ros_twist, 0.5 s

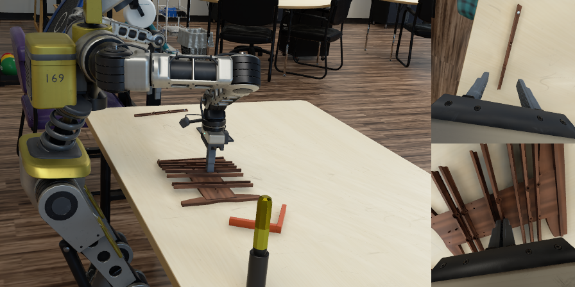R 378 -48 794, -1 0 -100, 17 99 0, 3. L 382 570 844, 0 0 -100, 17 -99 0, 60. Base. Camera -263 -1587 1481, 37 86 -34, 93 -37 7

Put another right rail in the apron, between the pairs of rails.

right_twist: {linear: {x: 0.000, y: 0.000, z: -0.013}, angular: {x: 0.00, y: 0.00, z: 0.00}}
right_gripper: {position: 0.000}
left_twist: {linear: {x: 0.000, y: 0.000, z: 0.000}, angular: {x: 0.00, y: 0.00, z: 0.00}}
left_gripper: {position: 0.060}
cmd_vel: {linear: {x: 0.000, y: 0.000}, angular: {z: 0.000}}
